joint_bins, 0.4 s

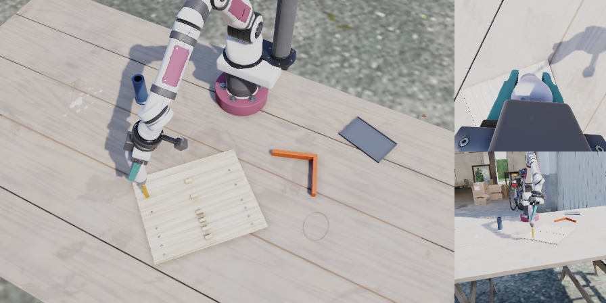R joints 0 32 95 -41 55 70, 459 -77 154, 14 -33 -93, -92 -39 0, 36. Camera 862 392 1091, -49 -25 -83, -46 89 0

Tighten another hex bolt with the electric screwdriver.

128 128 128 128 128 128 82
